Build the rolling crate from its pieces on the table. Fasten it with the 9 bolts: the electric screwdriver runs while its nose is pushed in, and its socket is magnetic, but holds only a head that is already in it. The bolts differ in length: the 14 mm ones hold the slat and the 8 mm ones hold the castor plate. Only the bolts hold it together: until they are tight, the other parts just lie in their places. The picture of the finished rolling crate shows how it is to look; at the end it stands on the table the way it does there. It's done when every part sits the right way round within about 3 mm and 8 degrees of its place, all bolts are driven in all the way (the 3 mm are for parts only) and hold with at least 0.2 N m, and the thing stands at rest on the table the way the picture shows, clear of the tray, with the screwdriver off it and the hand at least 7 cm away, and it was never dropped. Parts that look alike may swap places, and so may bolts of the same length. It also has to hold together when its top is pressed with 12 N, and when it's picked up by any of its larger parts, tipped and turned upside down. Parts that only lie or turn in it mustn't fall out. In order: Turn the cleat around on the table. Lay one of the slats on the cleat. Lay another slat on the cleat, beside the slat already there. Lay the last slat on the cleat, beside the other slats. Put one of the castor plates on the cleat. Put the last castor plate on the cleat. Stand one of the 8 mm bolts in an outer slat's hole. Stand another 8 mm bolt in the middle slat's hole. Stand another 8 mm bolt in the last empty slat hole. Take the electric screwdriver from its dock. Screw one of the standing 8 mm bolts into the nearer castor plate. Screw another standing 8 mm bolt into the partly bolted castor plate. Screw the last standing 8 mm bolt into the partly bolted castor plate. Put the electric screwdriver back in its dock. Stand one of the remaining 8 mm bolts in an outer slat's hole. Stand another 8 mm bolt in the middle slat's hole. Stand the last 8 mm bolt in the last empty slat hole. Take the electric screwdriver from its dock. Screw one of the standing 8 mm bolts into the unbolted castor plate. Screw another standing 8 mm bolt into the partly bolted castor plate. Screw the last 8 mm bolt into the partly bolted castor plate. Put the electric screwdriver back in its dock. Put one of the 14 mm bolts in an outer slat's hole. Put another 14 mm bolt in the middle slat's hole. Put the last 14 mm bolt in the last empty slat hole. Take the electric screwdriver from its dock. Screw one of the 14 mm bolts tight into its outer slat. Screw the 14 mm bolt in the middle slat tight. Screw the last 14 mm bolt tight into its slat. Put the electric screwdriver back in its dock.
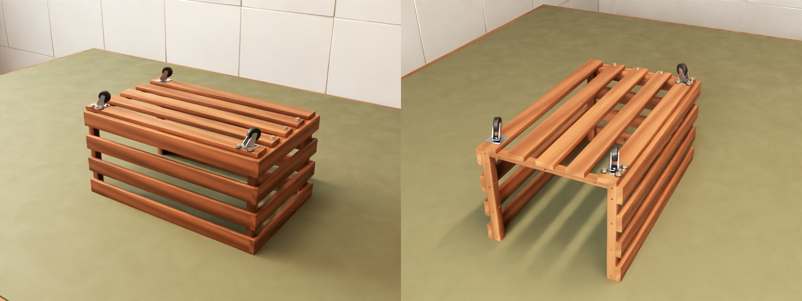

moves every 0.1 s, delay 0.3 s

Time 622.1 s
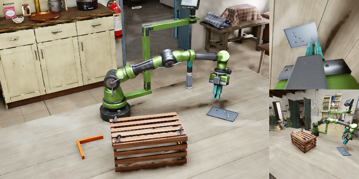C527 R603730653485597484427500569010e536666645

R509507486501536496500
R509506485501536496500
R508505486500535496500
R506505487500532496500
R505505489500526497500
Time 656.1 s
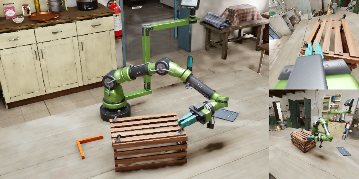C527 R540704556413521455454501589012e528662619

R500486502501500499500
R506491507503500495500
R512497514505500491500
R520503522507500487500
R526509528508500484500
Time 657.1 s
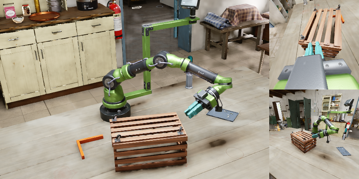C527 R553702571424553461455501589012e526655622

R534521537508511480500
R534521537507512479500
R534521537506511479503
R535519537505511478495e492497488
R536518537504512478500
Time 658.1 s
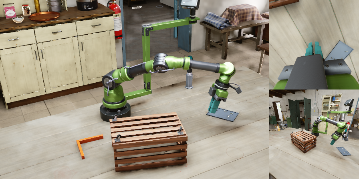C527 R589723611478598497490500600009e525658617

R531519533500511497500
R527516530500510498500
R521512524500508499500
R514507517499506500500
R509504510499504500500
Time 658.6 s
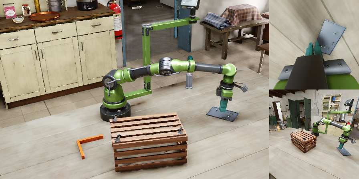C527 R607733629492600501511499599009e535670629

hold
hold
hold
hold
hold
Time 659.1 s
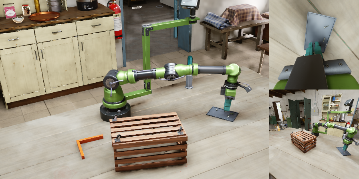C527 R612736635492600501520500598009e539679637

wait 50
R500503500
R501506500
R501511501500501500500
R500515502
R499515501500501500500
R499511501500501500500
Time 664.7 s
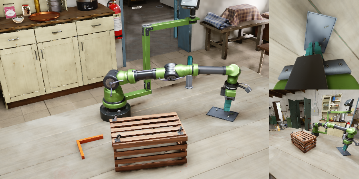C527 R612738635492600501520500598009e539680637

R499508501
R500506500
R501505499
R501505500
R501504500
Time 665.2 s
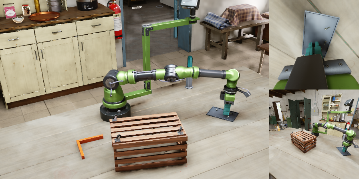C527 R612744636492600501521500598009e539681636

hold
R500503500
hold
hold
hold
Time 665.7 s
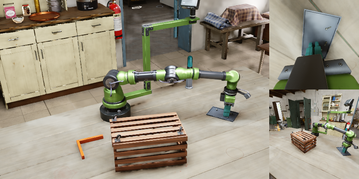C527 R612746636493600501521500598009e539682636

hold
hold
R499503500500500500491
hold
hold
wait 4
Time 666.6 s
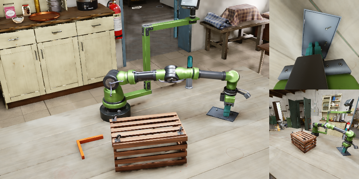C527 R612746636493600501521500598007e539681635

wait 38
R500501500
R500499500
R500496500
R499493500
R498490499
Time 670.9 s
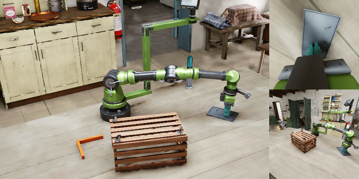C527 R612746636493600501521500598006e539682636

R496487496500499500500
R491486491500496500500e491480481
R485484486500493500500
R478482480500491500500
R473482476501489501500
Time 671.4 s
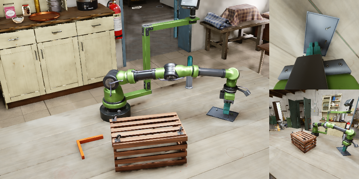C527 R610740634493600501519500598006e537675632

R470482472501487503500
R468482468500486506500
R466480468499487510500e485485488
R464478469498487515500
R464479469497487519500
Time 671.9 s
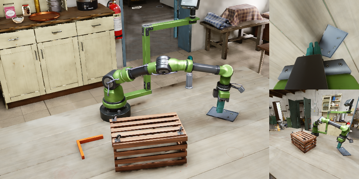C527 R596730620489599500497500600006e526659617

R465479468496487521500
R466478469495486522500
R467477469494486522500
R467478469493487521500
R467478470491487521500
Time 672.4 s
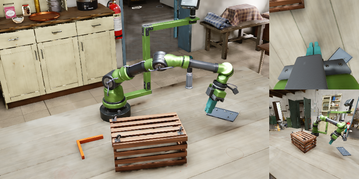C527 R577719602459590488472501596006e524655619

R467477469490488521500
R467476467490489520500e495489506
R467476467490492519500
R466477467489495519500
R467479468488497519500
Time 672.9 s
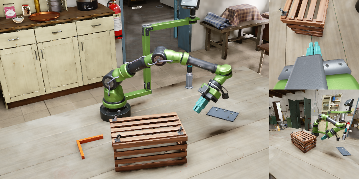C527 R559707585435566463450500587006e523650624

R470482470488499518500
R476489476490500515500
R481498482492500512500
R488506489495499508500
R493510495497500504500
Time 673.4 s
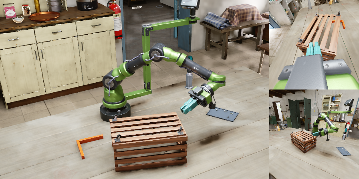C527 R542697569420533449446500584006e522648625

R497509498
R500507499500500500500
R501504500
hold
hold
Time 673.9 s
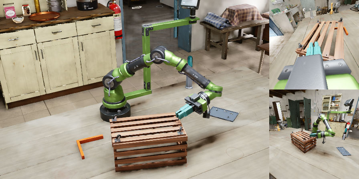C527 R539701565418524447446501584006e523650624

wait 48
R500501500
R500502501
R500504501
R501506501
R501506500
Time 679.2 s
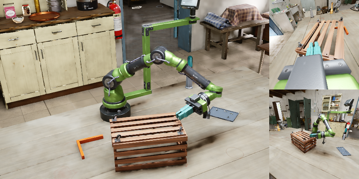C527 R539701565418524447446501584006e523650624

R501505500
R500505500
R500504500
R500503500
R500504500e499501495
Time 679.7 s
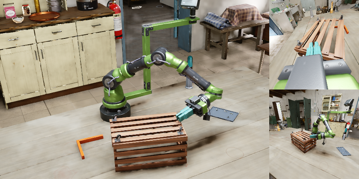C527 R539704566418524447446501584006e524652623

hold
hold
hold
hold
hold
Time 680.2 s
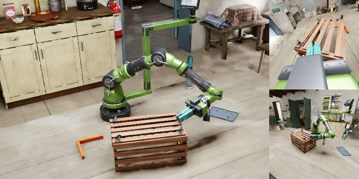C527 R539704566418523447446501584006e524652622

hold
hold
R499503501
R499501501
R499500501
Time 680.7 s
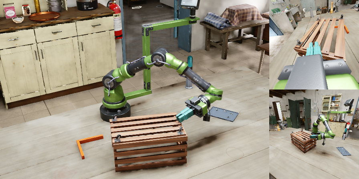C527 R539704566418523447446501584006e524652622

R499499500
R500500500
R500502499
R499503500
R499504500
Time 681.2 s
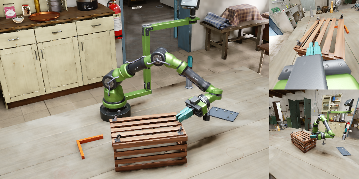C527 R539704566418524447446501584006e524652622

hold
hold
hold
hold
hold
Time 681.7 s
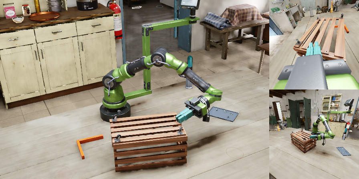C527 R539705566418524447446501584006e524652622

hold
R500500500500500500514
R500500500500500500506
hold
hold
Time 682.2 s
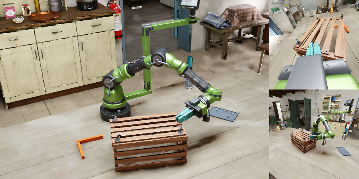C527 R539705566418524447446501584006e524652622

hold
hold
hold
hold
hold
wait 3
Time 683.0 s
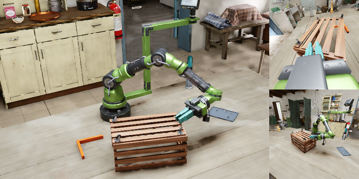C527 R539705566418524447446501584012e524652622

hold
hold
hold
hold
hold
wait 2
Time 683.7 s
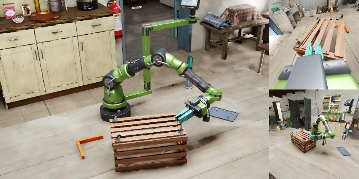C527 R539705566418524447446501584012e524652622

hold
hold
hold
hold
hold
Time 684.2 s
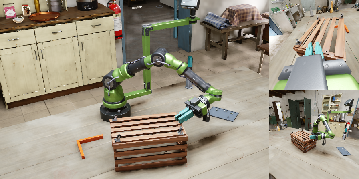C527 R539705566418524447446501584012e524652622

hold
hold
hold
hold
hold
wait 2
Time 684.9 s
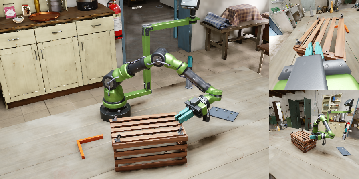C527 R539705566418524447446501584012e524652622

hold
hold
hold
hold
hold
hold
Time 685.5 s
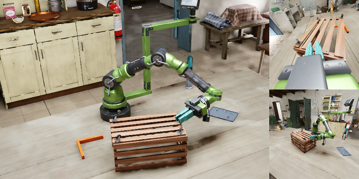C527 R539705566418524447446501584012e524652622

hold
hold
hold
hold
hold
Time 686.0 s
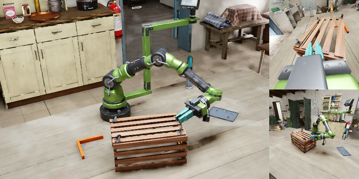C527 R539705566418524447446501584012e524652622

hold
hold
hold
hold
hold
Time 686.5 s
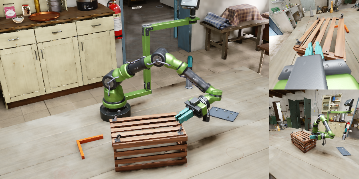C527 R539705566418524447446501584012e524652622

hold
hold
hold
hold
hold
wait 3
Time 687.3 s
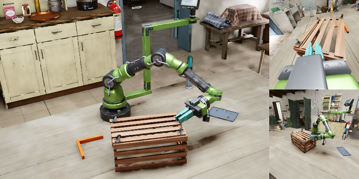C527 R539705566418524447446501584012e524652622

hold
hold
hold
hold
hold
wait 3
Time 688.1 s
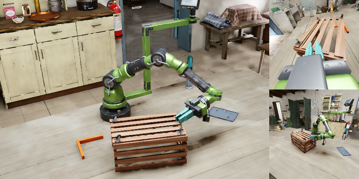C527 R539705566418524447446501584012e524652622

hold
hold
hold
hold
hold
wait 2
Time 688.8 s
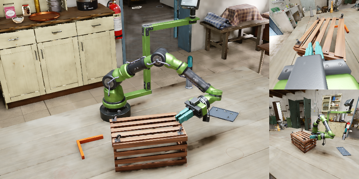C527 R539705566418524447446501584012e524652622

hold
hold
hold
hold
hold
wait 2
